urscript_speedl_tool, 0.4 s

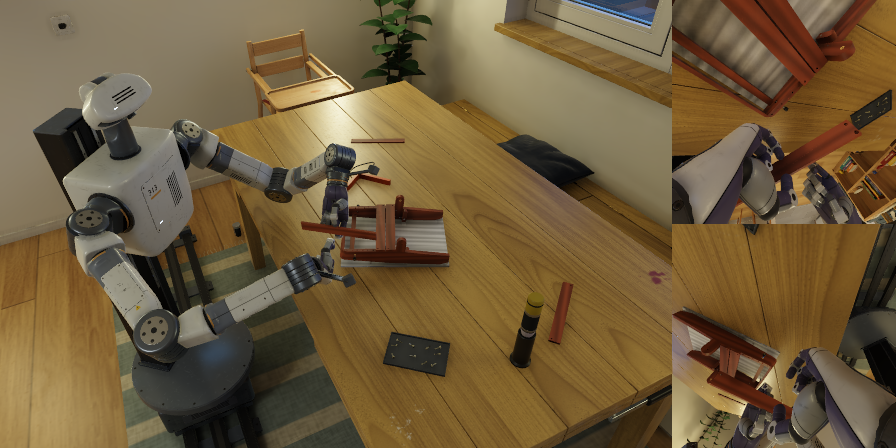R -71 878 970, 27 1 96, -8 100 1, 24, tips 17 19 106, 17 74 107, 7 43 75, -10 40 66, -21 39 59. L -67 885 1056, -22 10 -97, -4 -99 -10, 12, tips 17 -28 107, 18 -65 108, 6 -45 63, -10 -43 56, -22 -41 51. Base. Camera 1037, -4 63 78, 100 7 0

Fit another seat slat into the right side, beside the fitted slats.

speedl(in_tool([0.000, 0.001, 0.001, 0.00, 0.00, 0.00]), a=5) # right
rq_move(190) # right
set_thumb([0.000, 0.000, 0.000]) # right
set_index([0.000, 0.000, 0.000]) # right
set_middle([0.000, 0.000, 0.000]) # right
set_ring([0.000, 0.000, 0.000]) # right
set_little([0.000, 0.000, 0.000]) # right
speedl(in_tool([0.002, 0.026, 0.113, -0.20, -0.12, -0.20]), a=5) # left
rq_move(255) # left
set_thumb([0.000, 0.000, 0.000]) # left
set_index([0.000, 0.000, 0.000]) # left
set_middle([0.000, 0.000, 0.000]) # left
set_ring([0.000, 0.000, 0.000]) # left
set_little([0.000, 0.000, 0.000]) # left
set_base([0.000, 0.000, 0.000])
